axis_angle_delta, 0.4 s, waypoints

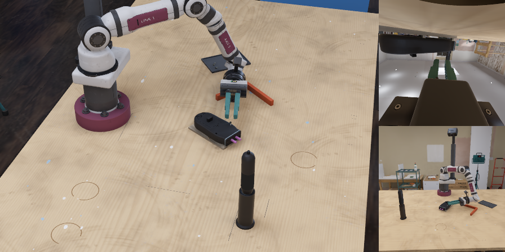R 401 21 64, 16 -98 -11, 99 16 0, 13. Camera 686 -1460 1160, -21 77 -60, 96 26 -1

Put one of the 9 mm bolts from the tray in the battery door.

position: -2.9 14.0 2.0; rotation: 0.95 0.28 0.14 25.3; gripper: 2.0
